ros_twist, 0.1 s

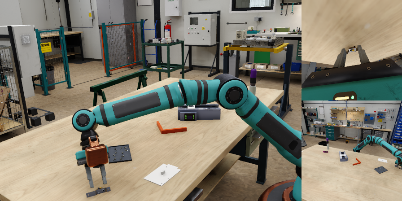R 774 634 787, -38 31 -87, -63 -77 0, 36. Base. Camera 182 1325 1361, 45 -84 -30, -89 -45 -5

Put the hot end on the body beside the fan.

twist: {linear: {x: -0.013, y: 0.011, z: -0.031}, angular: {x: -0.07, y: -0.03, z: -0.01}}
gripper: {position: 0.036}
cmd_vel: {linear: {x: 0.000, y: 0.000}, angular: {z: 0.00}}
